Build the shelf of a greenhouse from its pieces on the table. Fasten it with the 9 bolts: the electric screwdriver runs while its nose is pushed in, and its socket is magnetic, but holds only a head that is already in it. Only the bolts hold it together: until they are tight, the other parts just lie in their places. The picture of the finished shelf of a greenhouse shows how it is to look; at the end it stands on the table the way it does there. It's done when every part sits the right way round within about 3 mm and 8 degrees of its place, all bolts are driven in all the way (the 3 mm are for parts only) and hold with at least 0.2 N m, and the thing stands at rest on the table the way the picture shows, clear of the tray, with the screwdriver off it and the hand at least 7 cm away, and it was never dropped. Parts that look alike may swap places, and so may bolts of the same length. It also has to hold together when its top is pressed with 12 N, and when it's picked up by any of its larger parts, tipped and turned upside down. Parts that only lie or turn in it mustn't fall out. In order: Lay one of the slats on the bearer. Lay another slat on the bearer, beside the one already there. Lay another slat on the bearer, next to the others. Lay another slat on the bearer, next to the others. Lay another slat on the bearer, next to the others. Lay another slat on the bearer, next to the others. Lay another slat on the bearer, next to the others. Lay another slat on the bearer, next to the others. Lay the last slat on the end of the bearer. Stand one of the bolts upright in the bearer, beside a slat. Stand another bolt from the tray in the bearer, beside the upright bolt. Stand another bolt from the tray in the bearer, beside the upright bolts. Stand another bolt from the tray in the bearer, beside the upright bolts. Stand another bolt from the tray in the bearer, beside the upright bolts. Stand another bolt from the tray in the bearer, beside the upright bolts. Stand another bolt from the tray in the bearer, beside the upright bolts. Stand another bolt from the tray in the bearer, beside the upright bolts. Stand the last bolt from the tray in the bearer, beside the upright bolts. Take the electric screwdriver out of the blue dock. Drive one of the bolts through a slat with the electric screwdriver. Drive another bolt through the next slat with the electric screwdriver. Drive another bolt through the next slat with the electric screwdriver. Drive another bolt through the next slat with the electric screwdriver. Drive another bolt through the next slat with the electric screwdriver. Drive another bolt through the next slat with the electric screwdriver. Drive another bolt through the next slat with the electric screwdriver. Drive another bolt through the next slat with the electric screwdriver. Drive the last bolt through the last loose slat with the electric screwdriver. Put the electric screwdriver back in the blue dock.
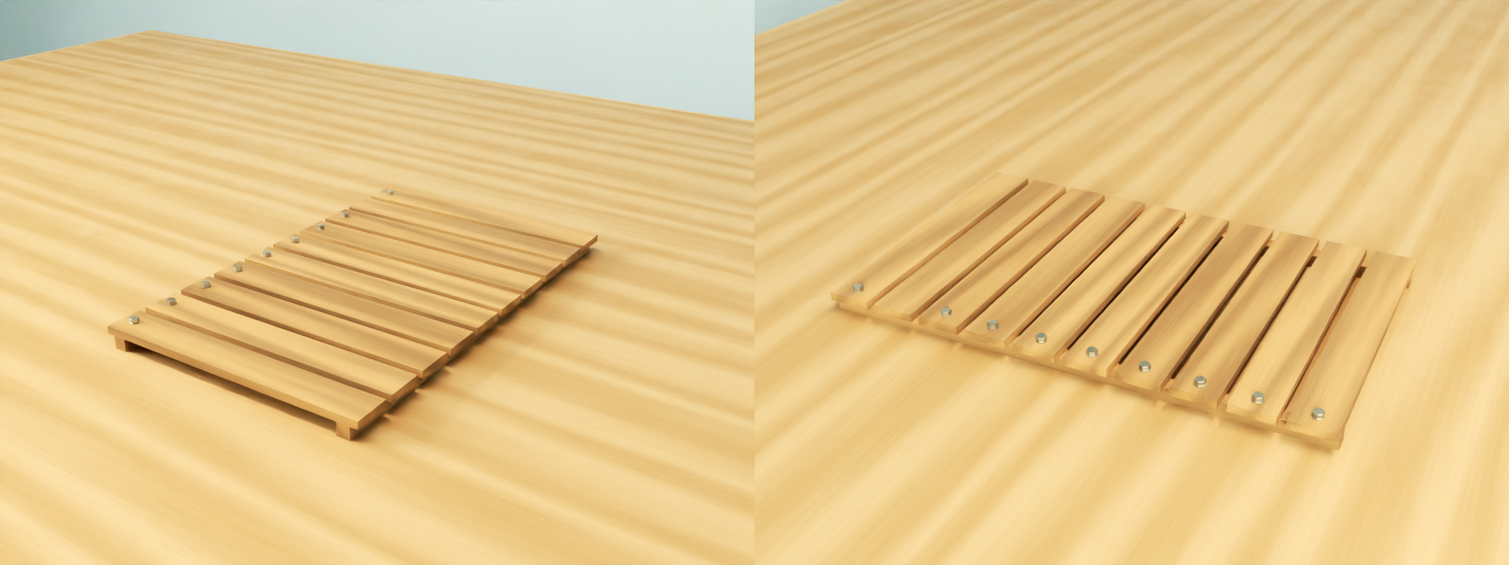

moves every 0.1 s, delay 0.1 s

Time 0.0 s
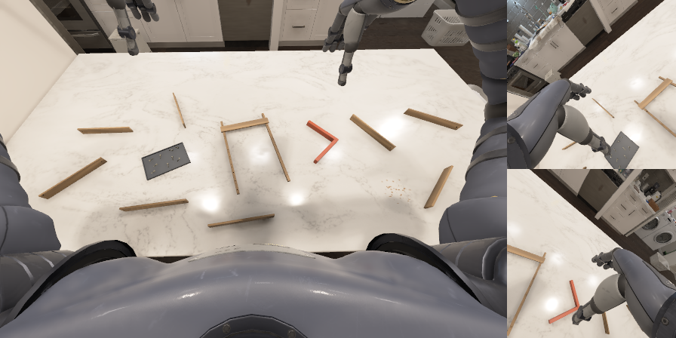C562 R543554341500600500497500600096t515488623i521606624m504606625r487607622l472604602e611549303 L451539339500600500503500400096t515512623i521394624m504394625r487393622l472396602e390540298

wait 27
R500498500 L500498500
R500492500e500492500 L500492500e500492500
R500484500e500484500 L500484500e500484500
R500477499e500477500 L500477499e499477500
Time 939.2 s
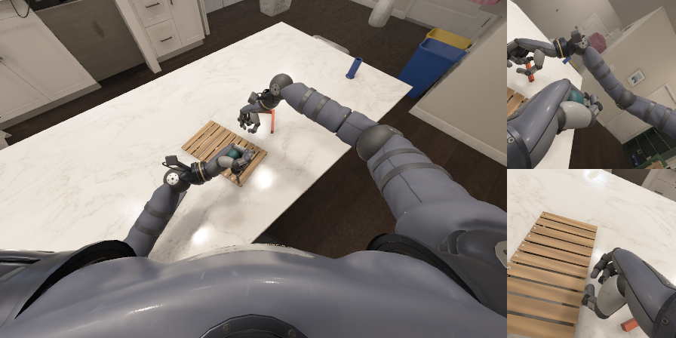C562 R494635362487592462428518568004t518533607i518561608m507544574r490541566l479539560e577587312 L502602307595496469469508405000t536435602i520463569m505464569r491469565l478471563e413626230

L501503499500500501500
L502504499
Li502492486
L501503500
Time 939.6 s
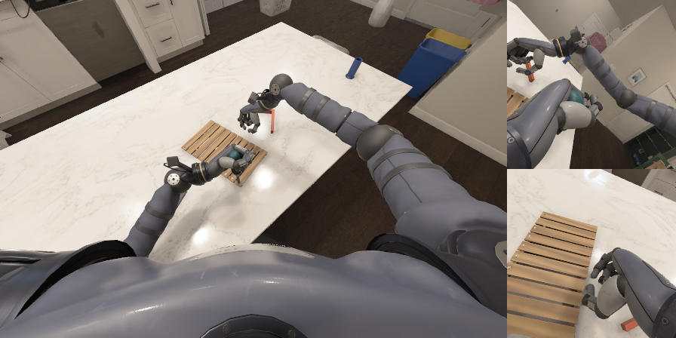C562 R494635362487592462428518568004t518533607i518561608m507544574r490541566l479539560e577587312 L503603307595498469469508405000t536435602i520463569m505464569r491469565l479471563e413626230

L501503500
L501504500t498494497
Ll500488484
hold
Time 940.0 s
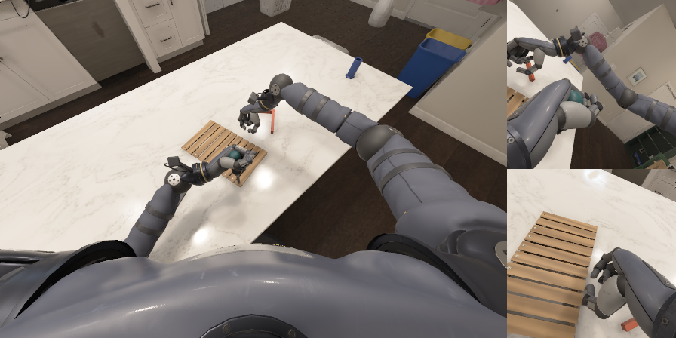C562 R494635362487592462428518568004t518533607i518561608m507544574r490541566l479539560e577587312 L503603307595498469469508405000t536435602i520463569m505464569r491469565l479471563e413626230

hold
Lt497494496
L501503500
L505506498
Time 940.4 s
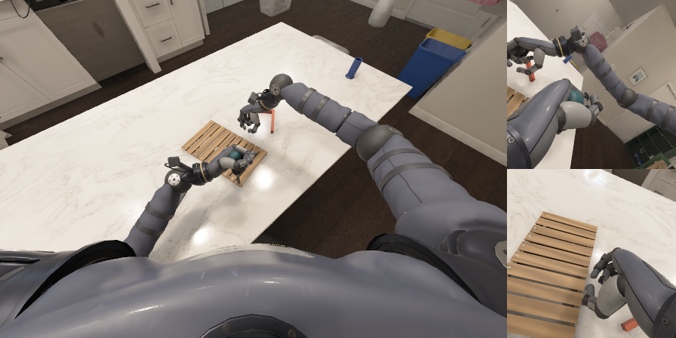C562 R494635362487592462428518568004t518533607i518561608m506544574r490541566l479539560e577587312 L503603307595498469469508405000t536435602i520463569m505464569r491469565l479470563e413626230

L507509498
L506509498i501492485
L504510499l499489484
L503511500t498494496
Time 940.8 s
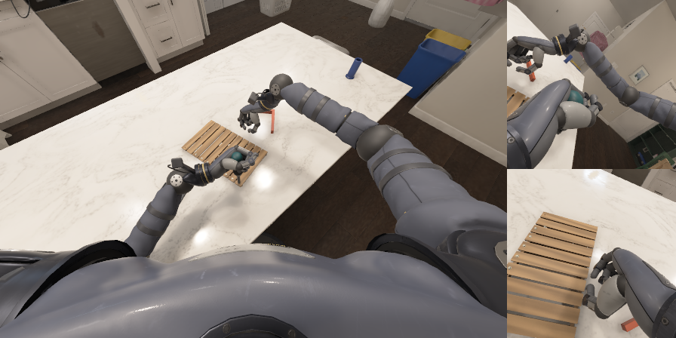C562 R494635363487592463428518568004t518533607i518561608m506544574r490541566l479539560e578587312 L505605306595501470470509405000t536435602i520463569m506464569r491469565l479470563e413626231

L502512500
hold
L501512501
L501513501
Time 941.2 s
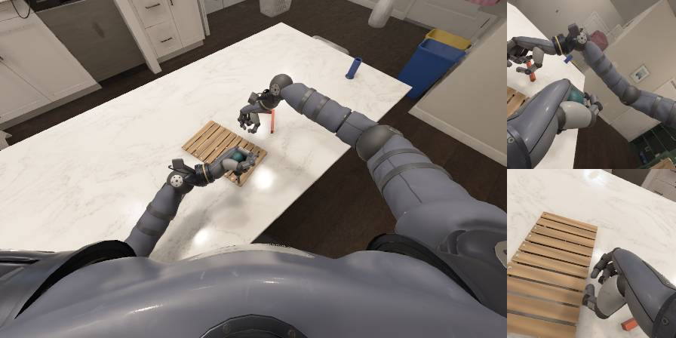C562 R494635363487592463428518568004t518533607i518561608m507544574r490541566l479539560e577587312 L505605306595503470470509405000t536435602i520463569m506464569r491469565l479471563e413626231

hold
hold
hold
hold
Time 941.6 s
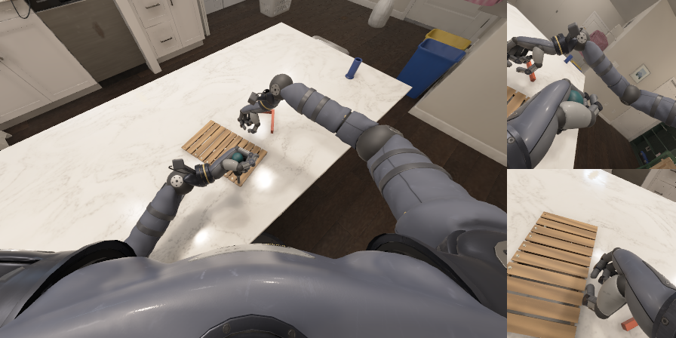C562 R494635363487592463428517568004t518533607i518561608m506544574r490541566l479539560e577587312 L505605306595503470470510405000t536435602i520463569m506464569r491469565l479471563e412626231

L501513502t498494497
hold
hold
hold
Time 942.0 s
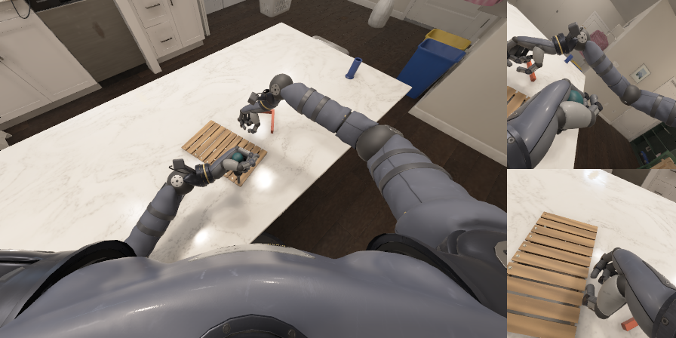C562 R494635363487592463428517568004t518533607i518561608m507544574r490541566l479539560e577587312 L505605306595503470470509405000t536435602i520463569m506464569r491469565l479471563e412626231

L500513501
L500513501r498489489
Ll499489485
hold
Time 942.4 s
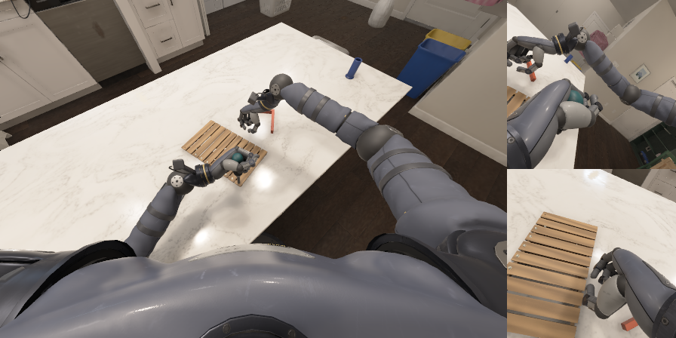C562 R494635363487592463428517568004t518533607i518561608m506544574r490541566l479539560e577587312 L505606306595503470470510405000t536435602i520463569m506464569r491469565l479471563e412626231

hold
L501513502
hold
hold
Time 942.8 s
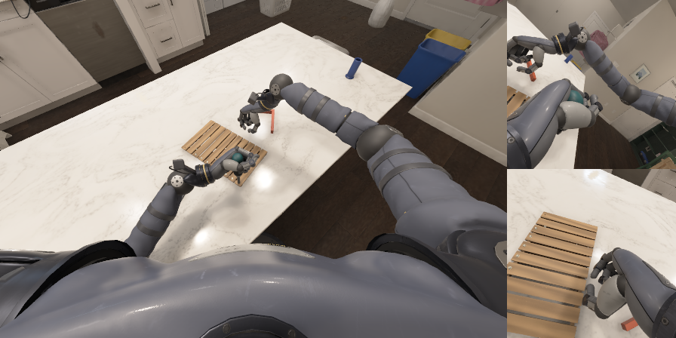C562 R494635363487592463428517568004t518533607i518561608m506544574r490541566l479539560e577587312 L505606306595503470470509405000t536435602i520463569m506464569r491469565l479470563e413626231

L500513502t498494496
hold
L501514501i500492485
L501514501l499489484
